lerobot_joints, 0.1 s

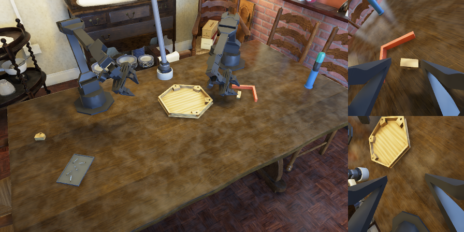R joints 12 -18 120 33 74 -42, 308 -308 954, -2 53 -84, 70 -59 -39, 66. L joints 52 35 85 -40 94 -84, 404 242 824, 24 74 -63, 63 -61 -48, 51. Camera 1238 -594 1619, -66 35 -66, 47 88 0
{"right_j1.pos": 11.9, "right_j2.pos": -17.8, "right_j3.pos": 120.4, "right_j4.pos": 33.2, "right_j5.pos": 74.2, "right_j6.pos": -41.5, "right_grip.pos": 100, "left_j1.pos": 52.1, "left_j2.pos": 34.9, "left_j3.pos": 84.8, "left_j4.pos": -40.2, "left_j5.pos": 94.2, "left_j6.pos": -84.1, "left_grip.pos": 78}

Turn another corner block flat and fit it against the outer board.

{"right_j1.pos": 11.9, "right_j2.pos": -17.8, "right_j3.pos": 120.4, "right_j4.pos": 33.2, "right_j5.pos": 74.2, "right_j6.pos": -41.5, "right_grip.pos": 100, "left_j1.pos": 52.4, "left_j2.pos": 36.1, "left_j3.pos": 85.0, "left_j4.pos": -40.9, "left_j5.pos": 93.5, "left_j6.pos": -84.1, "left_grip.pos": 77}
